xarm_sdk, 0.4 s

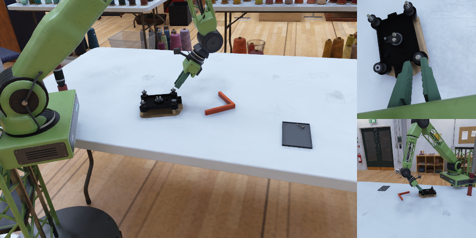R 583 220 76, -60 8 -80, 17 99 -2, 17. Base. Camera 382 -969 653, 14 84 -52, 98 -21 -7
arm.set_servo_cartesian([583.5, 220.4, 75.9, -178.4, -37.3, 169.5])
arm.set_gripper_position(137)
base.move(0.0, 0.0, 0.0)

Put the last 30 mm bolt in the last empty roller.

arm.set_servo_cartesian([643.0, 172.7, 79.7, -193.2, -34.9, 182.8])
arm.set_gripper_position(132)
base.move(-0.1, 0.1, 0.0)
